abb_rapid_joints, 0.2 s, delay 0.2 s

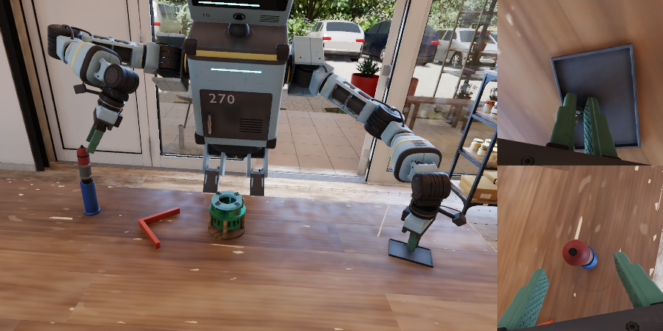R joints 143 67 -125 130 -110 95 -54, 422 -398 231, 22 -45 -87, -90 -43 0, 72. L joints 78 52 -61 55 67 -83 -135, 527 551 19, -9 10 -99, 71 -70 -13, 11. Torso joints 439. Base. Camera 1282 64 609, -90 0 -44, -3 100 5
T_ROB_R: MoveAbsJ [142.7,66.6,-124.7,129.7,-110.3,94.6,-54.5], vmax, fine, tool0;
T_ROB_R: g_MoveTo 72.2;
T_ROB_L: MoveAbsJ [77.8,51.8,-60.7,54.7,66.9,-83.4,-134.6], vmax, fine, tool0;
T_ROB_L: g_MoveTo 10.5;
Set_torso [438.7];
Set_base [0.0,0.0,0.0];

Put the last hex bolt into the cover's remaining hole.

T_ROB_L: MoveAbsJ [78.5,52.8,-60.2,56.7,67.1,-85.3,-132.9], vmax, fine, tool0;
T_ROB_L: g_MoveTo 0.0;
